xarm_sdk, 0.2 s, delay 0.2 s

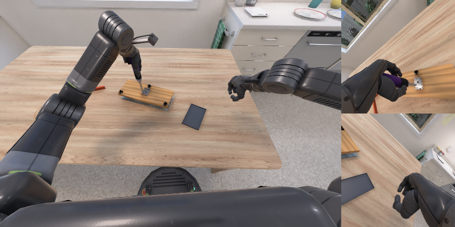R 433 -299 162, 0 0 -100, 100 0 0, 1, tips 17 35 106, 18 59 107, 6 43 74, -10 40 66, -21 39 60. L 580 124 204, -8 5 -100, -100 -4 8, 29, tips 22 -24 122, 25 -66 125, 6 -69 125, -11 -44 57, -22 -42 51. Base. Head -3 53. Camera 106 -6 559, 53 -3 -85, -6 -100 0
right.set_servo_cartesian([433.1, -299.4, 162.4, -179.7, 0.0, 89.9])
right.set_gripper_position(11)
right.move_thumb(17.5, 34.8, 106.2)
right.move_index(18.3, 58.8, 107.5)
right.move_middle(6.1, 43.3, 74.1)
right.move_ring(-9.5, 40.3, 65.5)
right.move_little(-21.4, 39.3, 59.7)
left.set_servo_cartesian([579.8, 124.2, 203.5, 175.7, 3.3, -88.1])
left.set_gripper_position(255)
left.move_thumb(21.7, -24.0, 122.5)
left.move_index(24.6, -66.4, 124.6)
left.move_middle(6.3, -69.3, 124.9)
left.move_ring(-11.1, -44.2, 57.0)
left.move_little(-21.9, -41.6, 51.1)
base.move(0.0, 0.0, 0.0)
head.move(-3.4, 52.8)

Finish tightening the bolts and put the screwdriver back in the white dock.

right.set_servo_cartesian([433.2, -299.3, 162.3, -179.7, 0.0, 89.9])
right.move_thumb(17.6, 34.9, 106.0)
right.move_index(18.1, 59.0, 107.5)
right.move_middle(6.1, 43.2, 73.5)
right.move_ring(-9.5, 40.4, 65.1)
right.move_little(-21.3, 39.3, 59.8)
left.set_servo_cartesian([577.7, 125.4, 206.3, 175.4, 3.2, -88.1])
left.set_gripper_position(248)
left.move_thumb(21.5, -24.1, 122.4)
left.move_index(24.5, -65.7, 124.6)
left.move_middle(6.3, -68.5, 125.0)
left.move_ring(-11.5, -44.2, 56.0)
left.move_little(-21.3, -41.3, 51.5)
